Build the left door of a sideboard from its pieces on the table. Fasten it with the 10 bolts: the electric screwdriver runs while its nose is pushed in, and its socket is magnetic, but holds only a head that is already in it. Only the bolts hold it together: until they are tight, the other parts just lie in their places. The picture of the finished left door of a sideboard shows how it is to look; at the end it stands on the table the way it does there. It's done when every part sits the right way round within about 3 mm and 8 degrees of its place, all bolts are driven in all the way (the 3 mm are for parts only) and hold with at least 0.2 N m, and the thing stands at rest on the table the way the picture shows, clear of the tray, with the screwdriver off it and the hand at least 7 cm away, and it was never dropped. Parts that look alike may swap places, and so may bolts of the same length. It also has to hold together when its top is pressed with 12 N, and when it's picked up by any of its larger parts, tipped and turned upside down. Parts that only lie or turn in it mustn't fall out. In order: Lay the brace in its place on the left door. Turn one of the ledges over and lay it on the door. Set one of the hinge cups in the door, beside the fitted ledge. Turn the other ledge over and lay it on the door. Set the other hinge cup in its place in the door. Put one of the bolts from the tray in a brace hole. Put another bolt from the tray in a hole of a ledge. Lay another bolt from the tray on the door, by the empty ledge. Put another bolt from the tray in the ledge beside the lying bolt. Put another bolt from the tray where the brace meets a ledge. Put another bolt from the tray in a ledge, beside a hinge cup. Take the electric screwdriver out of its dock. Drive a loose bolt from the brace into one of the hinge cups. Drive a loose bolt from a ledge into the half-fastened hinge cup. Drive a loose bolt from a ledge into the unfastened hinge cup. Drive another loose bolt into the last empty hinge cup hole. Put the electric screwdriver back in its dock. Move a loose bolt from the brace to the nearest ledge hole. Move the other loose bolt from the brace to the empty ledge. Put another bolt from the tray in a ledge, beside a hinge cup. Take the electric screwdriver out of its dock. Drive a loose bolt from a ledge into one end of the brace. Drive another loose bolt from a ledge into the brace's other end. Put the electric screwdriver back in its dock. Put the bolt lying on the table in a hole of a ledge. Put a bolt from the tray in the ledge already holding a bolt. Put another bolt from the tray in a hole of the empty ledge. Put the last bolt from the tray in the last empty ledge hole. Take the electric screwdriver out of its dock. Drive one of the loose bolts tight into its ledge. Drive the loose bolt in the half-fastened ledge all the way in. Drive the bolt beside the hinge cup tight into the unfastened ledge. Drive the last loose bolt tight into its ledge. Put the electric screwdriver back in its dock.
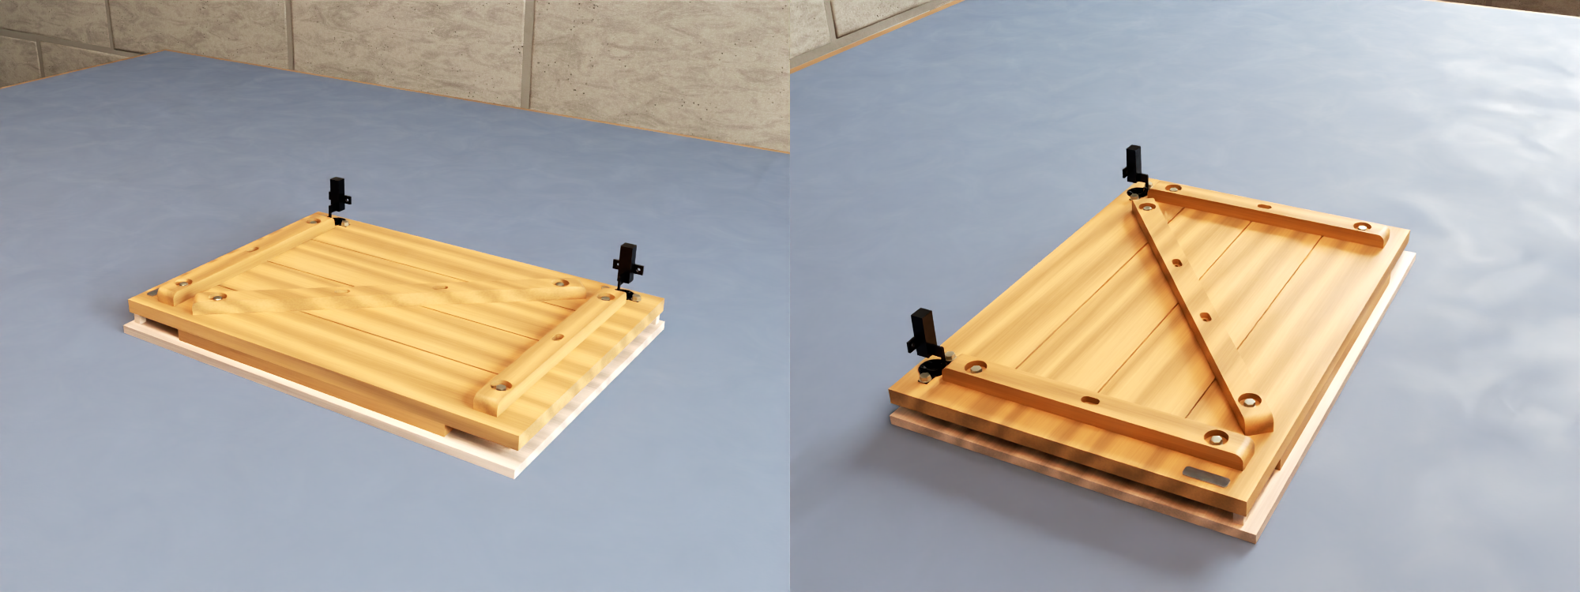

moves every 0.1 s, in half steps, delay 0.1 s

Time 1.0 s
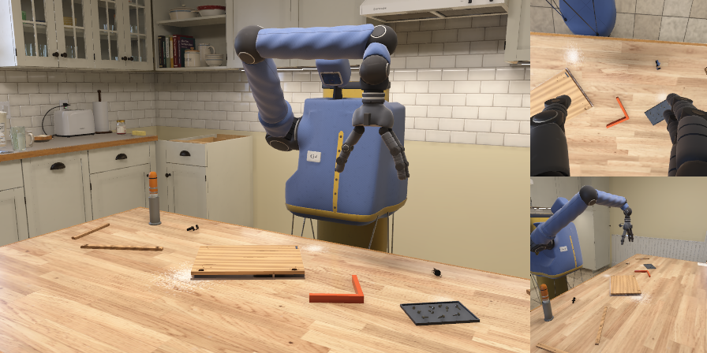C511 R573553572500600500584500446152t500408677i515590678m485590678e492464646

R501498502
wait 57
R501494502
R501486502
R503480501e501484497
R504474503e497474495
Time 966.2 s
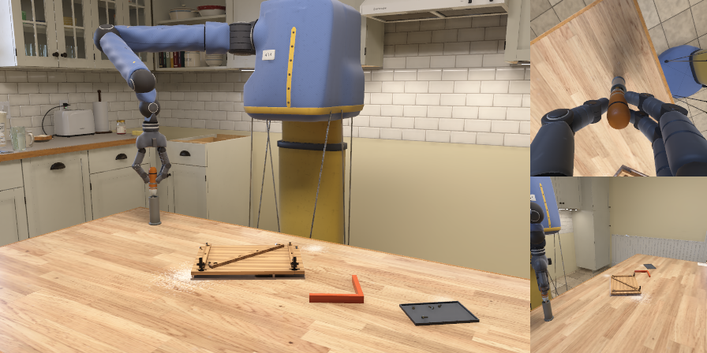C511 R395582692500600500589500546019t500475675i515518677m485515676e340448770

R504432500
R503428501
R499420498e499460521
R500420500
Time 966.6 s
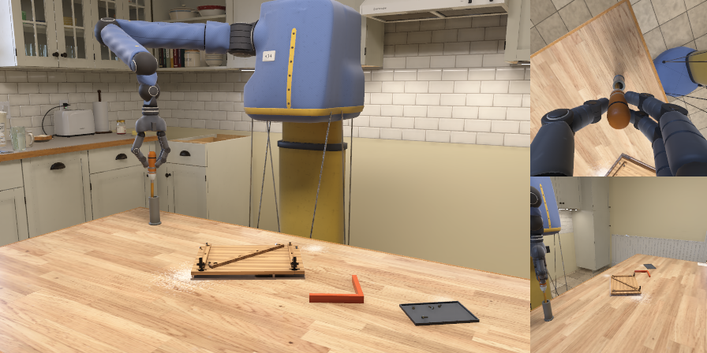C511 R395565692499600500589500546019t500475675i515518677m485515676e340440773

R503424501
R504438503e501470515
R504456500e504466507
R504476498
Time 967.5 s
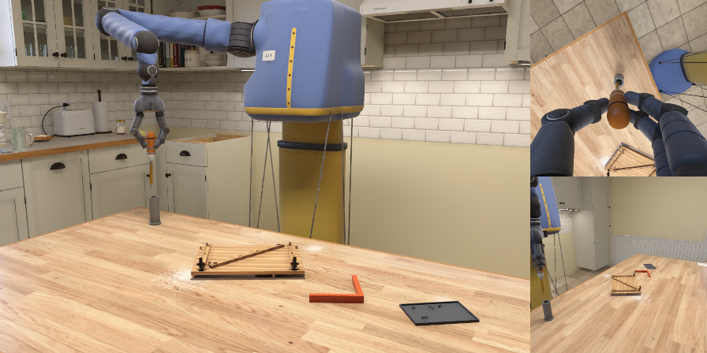C511 R395549692499600501589500546019t500475675i515518677m485515676e341429776

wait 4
R504494500
R507490492
R514484482
R524488466500498500500
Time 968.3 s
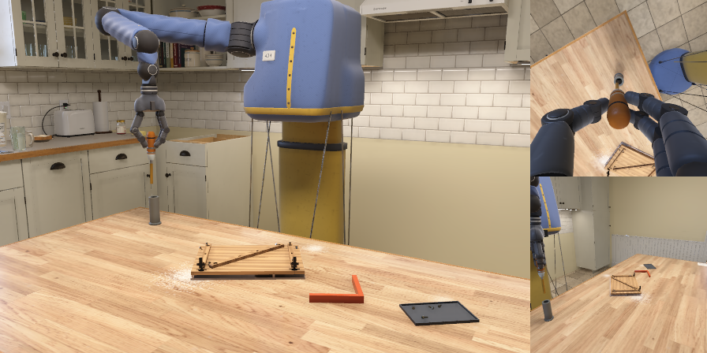C511 R396549691499600501589500546019t500475675i515518677m485515676e341429775

R533496448500496500500
R541506433500496500500
R544512425500494500500e517502412
R546512422500494500500
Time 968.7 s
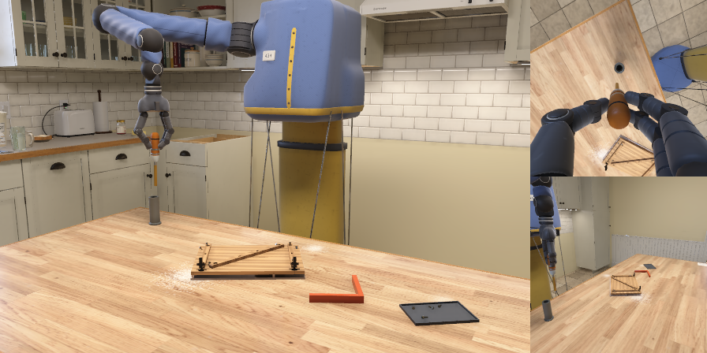C511 R402549681500600501588500548019t500475675i515518677m485515676e343428762

R548510421498494501500
R548510421e525506414
R547510424497496499500
R546508422497494499500
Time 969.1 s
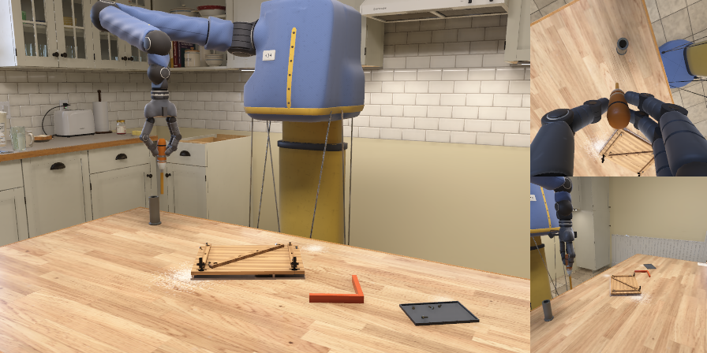C511 R412552660500600501585500552019t500475675i515518677m485515676e349428740

R545510424500494500500
R546508422498494501500e539508421
R550510420498494501500
R552508419498494501500
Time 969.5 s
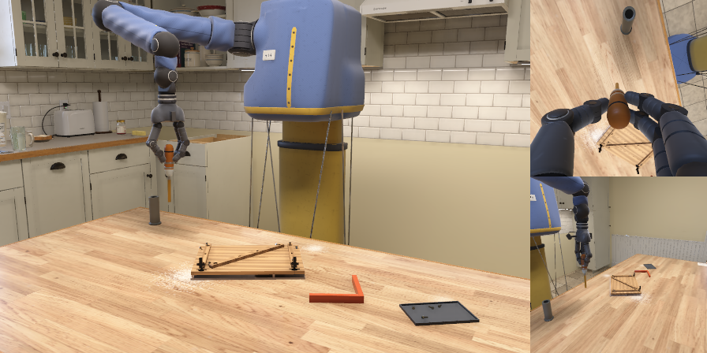C511 R422556643500600501583500556019t500475675i515518677m485515676e357430721

R554508418498494501500e547512424
R553508421497494499500
R549508423497496499500m500486494
R546510426498496501500e553512434
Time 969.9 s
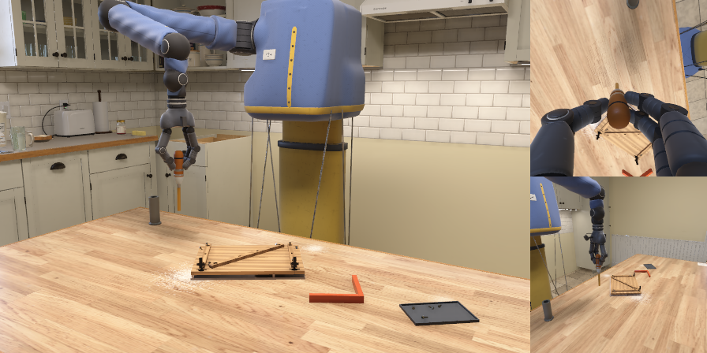C511 R433558625500600501580499559019t500475675i515518677m485515676e368433703

R548510425498494501500
R549512423498494501500
R549514418498494501500
R546512417498494501500
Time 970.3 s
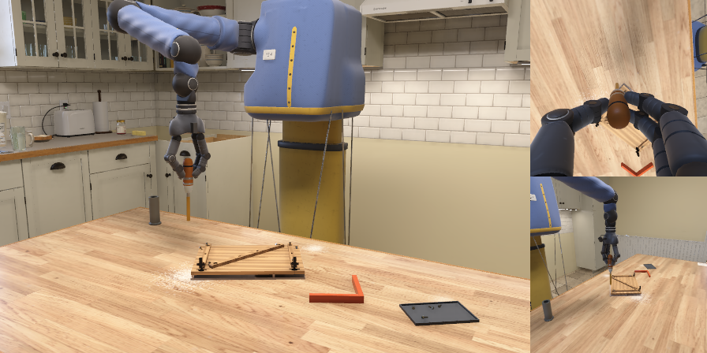C511 R443562607500600501578499563019t500475675i515518677m485515676e381436688

R546512417498494501500e570516439
R543512415498494501500
R540508414
R540506418497496499500
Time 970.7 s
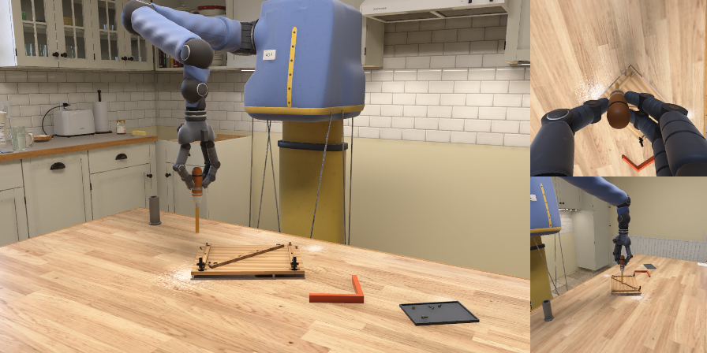C511 R452565591500600502575499566019t500475675i515518677m485515676e397439674

R541506424497494499500
R539510439498494501500
R534512452496494502500
R527508464
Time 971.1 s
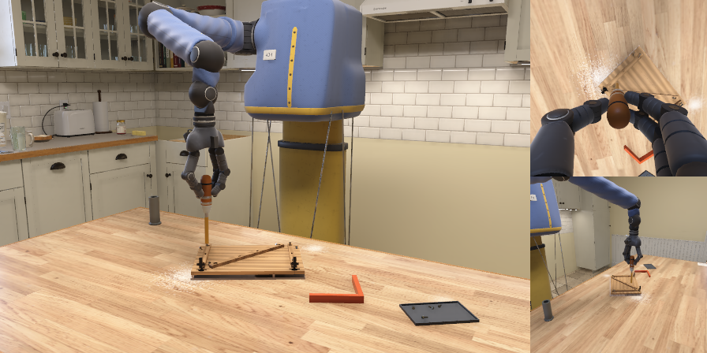C511 R461568572501600502572498569019t500475675i515518677m485515676e413443664

R520504472
R514506482
R510510488
R506508495
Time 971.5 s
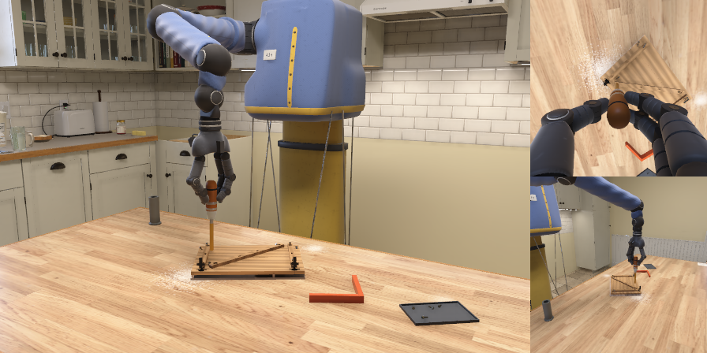C511 R464570567500600501571499570019t500475675i515518677m485515676e421446660

hold
R501496502
hold
hold
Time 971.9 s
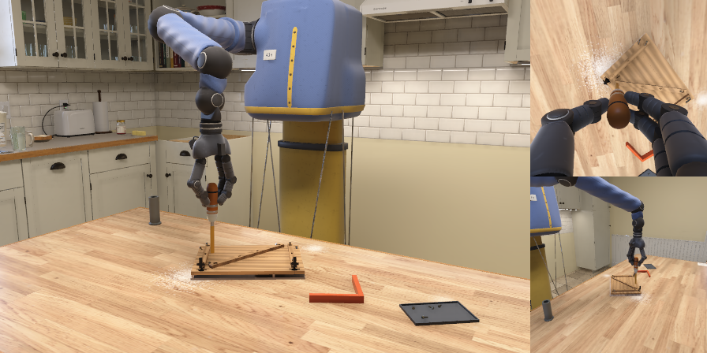C511 R465572566500600500571500570019t500475675i515518677m485515676e422447659

hold
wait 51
R500498504
R495504513502500499500e502504499
R492510520504500498500
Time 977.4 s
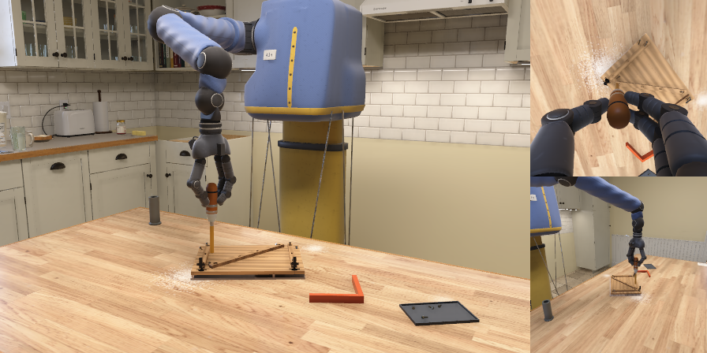C511 R465572567500600500571499570019t500475675i515518677m485515676e422447659

R489514519
R493522517502500499500
R497520508
R502518504
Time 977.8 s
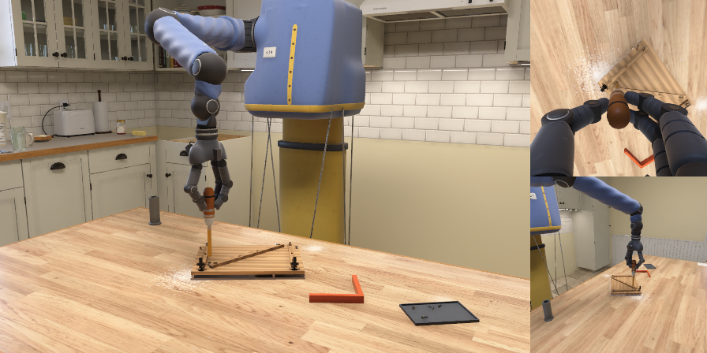C511 R462577570502600502572497570019t500475675i515518677m485515676e419448661

R503506501
hold
hold
hold
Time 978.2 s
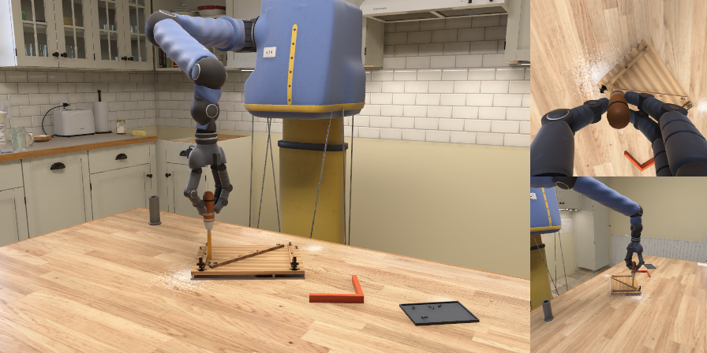C511 R462579570502600502572497570019t500475675i515518677m485515676e419450661

hold
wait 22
R502496504
hold
hold
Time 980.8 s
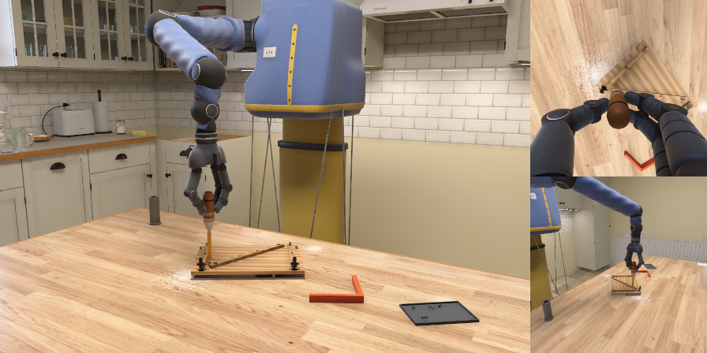C511 R462579570502600502572497570019t500475675i515518677m485515676e419450661

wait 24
R503498501
hold
R503500501
R503502501
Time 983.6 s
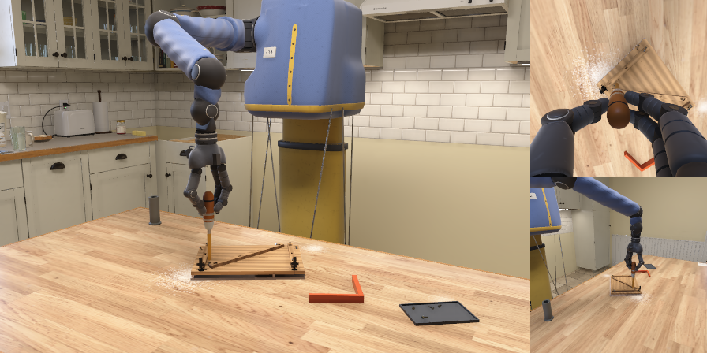C511 R462579570502600502572497570019t500475675i515518677m485515676e419450661

R503502501
R503502501
R503504501
R504502503
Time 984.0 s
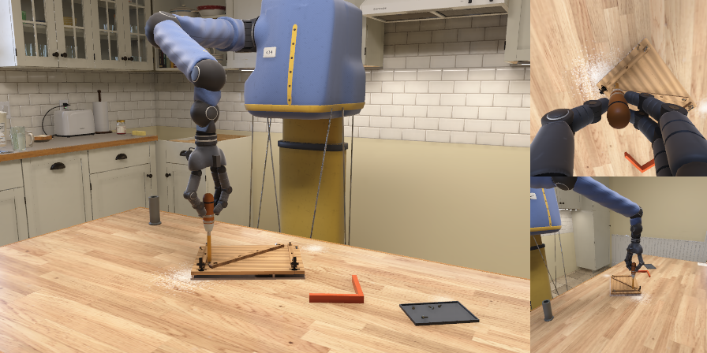C511 R462580570502600502572497570019t500475675i515518677m485515676e419451661

R504502503
R502502504
R503496501
R503496501
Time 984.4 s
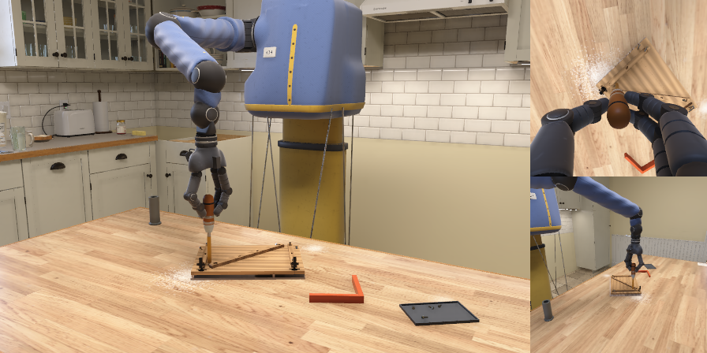C511 R462581571502600502572497570019t500475675i515518677m485514676e419452661

hold
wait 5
R503496501
R504496503
R505496506
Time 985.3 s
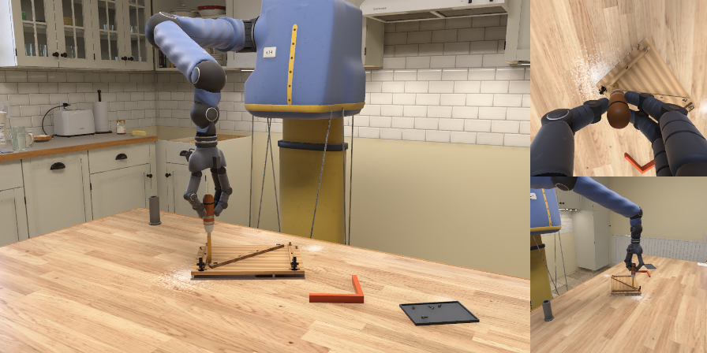C511 R462581570502600502572497570019t500475675i515518677m485514676e419452661

R507496510
R507496510
R507496510
R510498511
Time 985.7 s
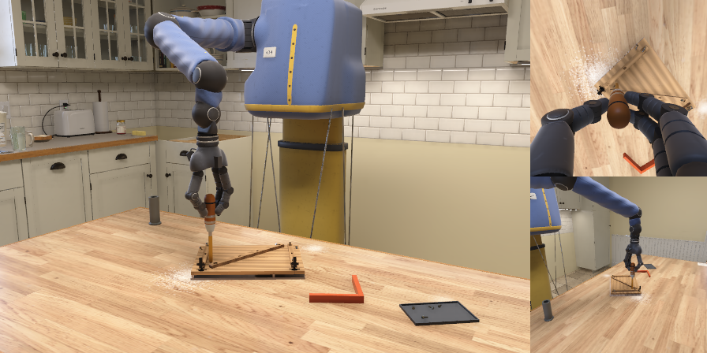C511 R463581572502600502572497570019t500475675i515518677m485514676e418452661

R510498511
R508498512
R508498512
R510496511
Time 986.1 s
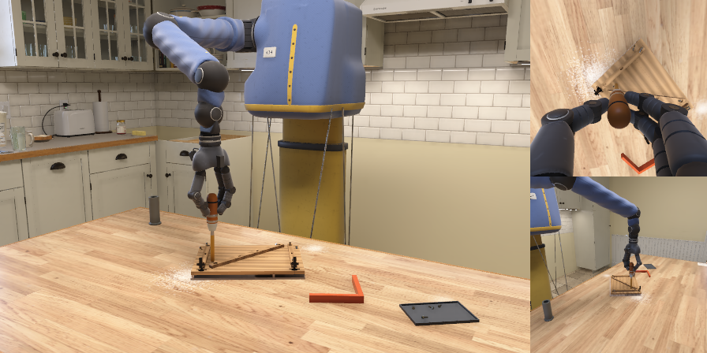C511 R464581574501600502572498570019t500475675i515518677m485515676e417452662

R509498509
R509498509
R510496511
R510496511
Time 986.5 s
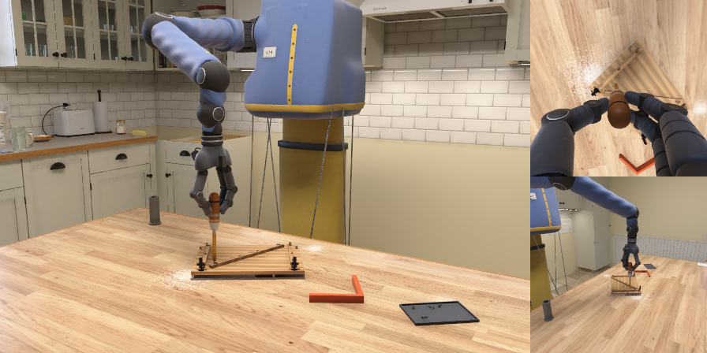C511 R465581576501600502572498570018t500475675i515518677m485515676e416452662

R507498510
R507498510
R510496511
R510496511
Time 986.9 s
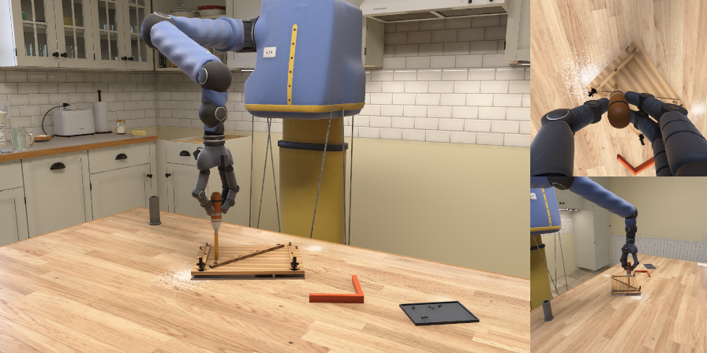C511 R466581578501600502572498570018t500475675i515518677m485515676e415452663

R510496511
R508496512
R508498512
R509498509
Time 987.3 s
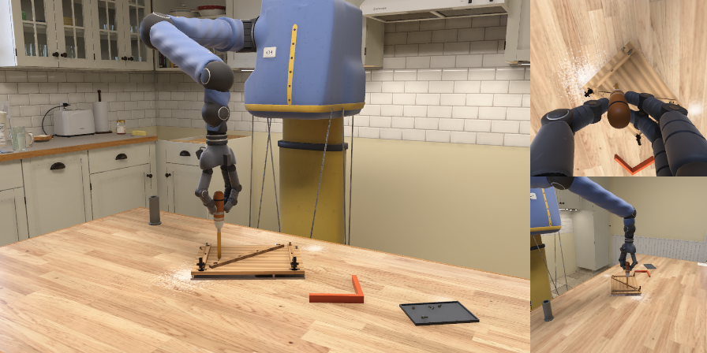C511 R468581580501600502572497570018t500475675i515518677m485515676e414452663

R509498509t500519493
R507498510
R508496512
R510498511
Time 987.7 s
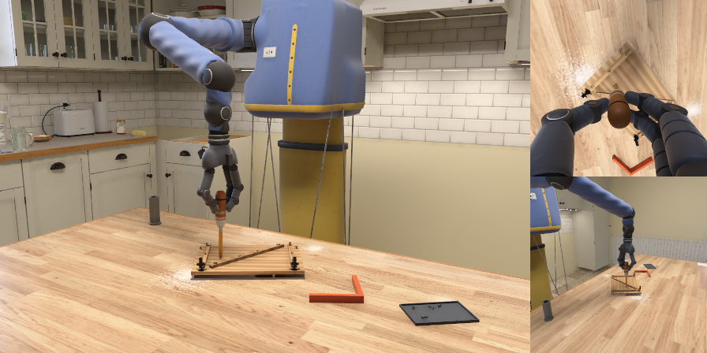C511 R469581582501600502572498570018t500475675i515518677m485515676e413452664

R510498511
R510496511
R509498509
R509498509
